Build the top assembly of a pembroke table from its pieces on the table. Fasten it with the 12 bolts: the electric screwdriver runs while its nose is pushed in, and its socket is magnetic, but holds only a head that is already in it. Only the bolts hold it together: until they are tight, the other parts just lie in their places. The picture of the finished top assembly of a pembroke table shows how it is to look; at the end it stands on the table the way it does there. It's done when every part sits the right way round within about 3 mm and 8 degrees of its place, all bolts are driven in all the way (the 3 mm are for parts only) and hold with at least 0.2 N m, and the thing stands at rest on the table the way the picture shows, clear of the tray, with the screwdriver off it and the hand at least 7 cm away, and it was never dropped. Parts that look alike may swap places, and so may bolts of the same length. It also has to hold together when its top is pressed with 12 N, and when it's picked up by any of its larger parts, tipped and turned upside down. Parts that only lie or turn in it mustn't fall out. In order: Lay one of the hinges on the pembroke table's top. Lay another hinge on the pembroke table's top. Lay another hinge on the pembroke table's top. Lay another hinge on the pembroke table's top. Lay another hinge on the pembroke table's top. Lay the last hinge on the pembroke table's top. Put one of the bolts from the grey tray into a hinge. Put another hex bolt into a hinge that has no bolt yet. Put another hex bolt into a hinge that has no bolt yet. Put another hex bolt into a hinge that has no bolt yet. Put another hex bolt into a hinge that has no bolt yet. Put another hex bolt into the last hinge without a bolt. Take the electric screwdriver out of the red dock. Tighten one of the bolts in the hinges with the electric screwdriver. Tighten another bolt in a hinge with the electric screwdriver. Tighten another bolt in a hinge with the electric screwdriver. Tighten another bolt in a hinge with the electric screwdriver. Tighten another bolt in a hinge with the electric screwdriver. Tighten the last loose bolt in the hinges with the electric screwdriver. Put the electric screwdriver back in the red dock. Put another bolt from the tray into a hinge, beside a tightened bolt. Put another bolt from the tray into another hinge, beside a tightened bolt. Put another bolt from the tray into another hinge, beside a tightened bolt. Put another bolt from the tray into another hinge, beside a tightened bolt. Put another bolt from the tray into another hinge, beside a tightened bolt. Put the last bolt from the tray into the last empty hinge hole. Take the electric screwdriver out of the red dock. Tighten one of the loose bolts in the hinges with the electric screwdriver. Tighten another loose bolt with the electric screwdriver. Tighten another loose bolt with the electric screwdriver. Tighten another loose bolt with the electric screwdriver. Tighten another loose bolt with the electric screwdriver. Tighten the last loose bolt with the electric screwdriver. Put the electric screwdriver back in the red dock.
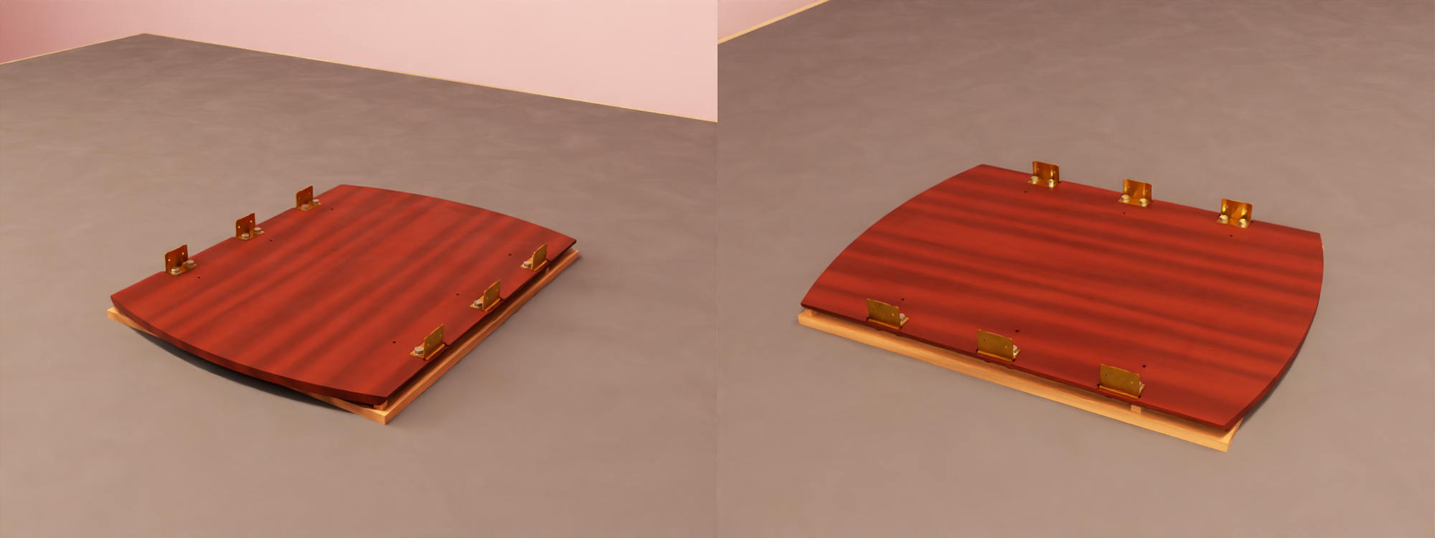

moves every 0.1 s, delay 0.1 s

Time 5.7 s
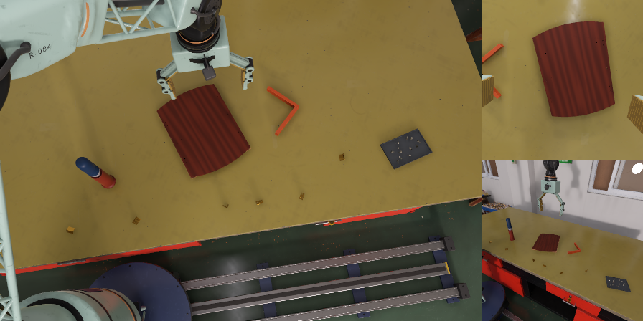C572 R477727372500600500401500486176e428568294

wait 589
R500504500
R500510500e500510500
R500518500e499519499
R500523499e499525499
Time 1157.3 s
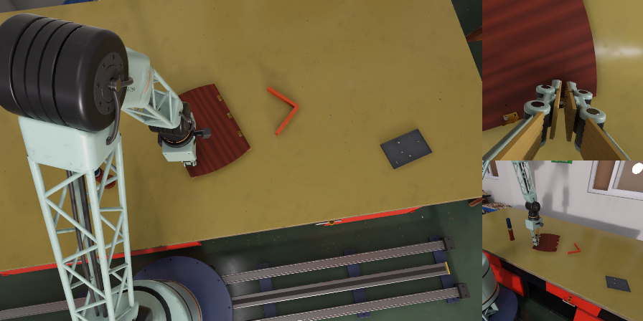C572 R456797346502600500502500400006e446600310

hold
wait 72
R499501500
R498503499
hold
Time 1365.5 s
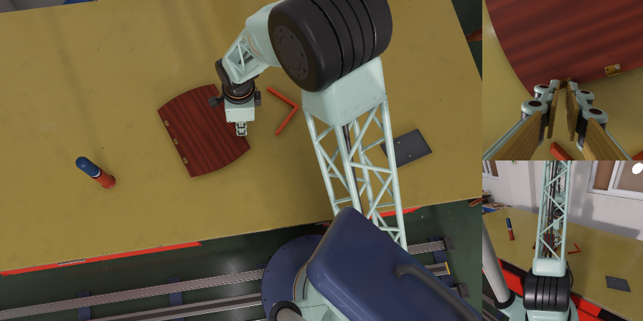C572 R500792370502600492495508600011e526605327

R555498495487496501500
R554499495487497502500
R554499495487498503500
R553499494487499504500
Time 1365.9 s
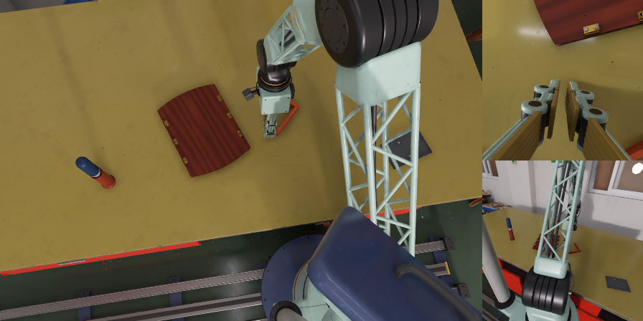C572 R523791368499597476490524597011e541605335

R553501494487500506500
R552501494488501507500
R550501496489502508500
R547500496490503509500
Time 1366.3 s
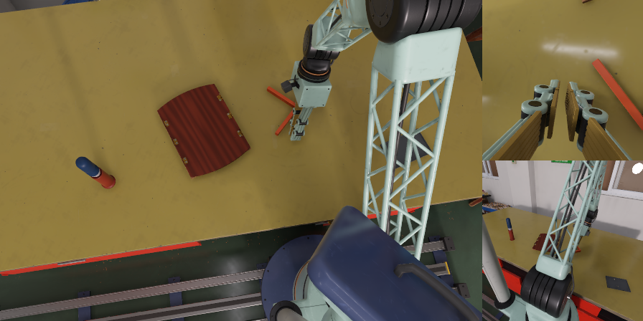C572 R545791365488591460487538591011e560608345

R547501496492504510500
R545501495493504511500
R545501494494504512500
R543503495495505512500
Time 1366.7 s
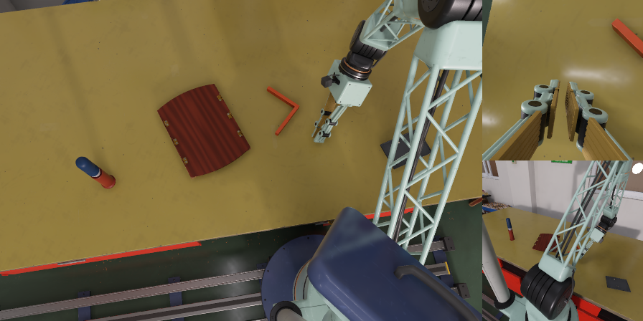C572 R566791363468581452484546588011e589615354

R542502494496506512500
R542502494498506512500
R542501493499506513500
R541501494500507514500
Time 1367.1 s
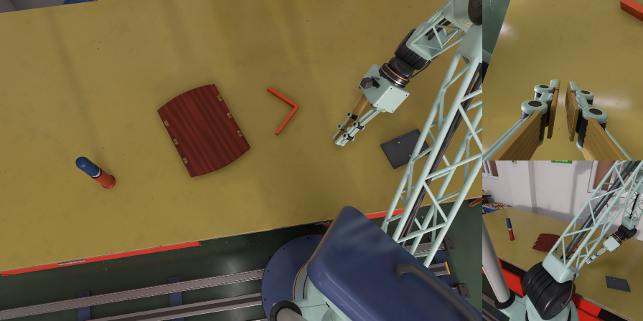C572 R582791361451573453484545588011e607620356

R541503495501507514500
R540503493502507514500
R541503492503508514500
R541503493505509514500
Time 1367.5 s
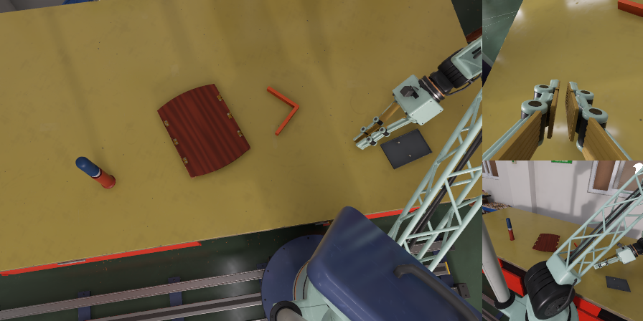C572 R599792358431562461484539591011e633628354

R541503494506509514500
R541504494507509513500
R542506493508510513500
R541506493509510513500
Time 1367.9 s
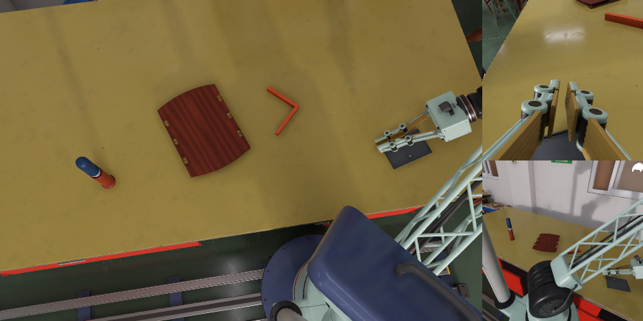C572 R616793355416549477490528596011e660638346

R540506493510510512500
R538505492511510511500
R537505492512510510500
R534505492511509509500
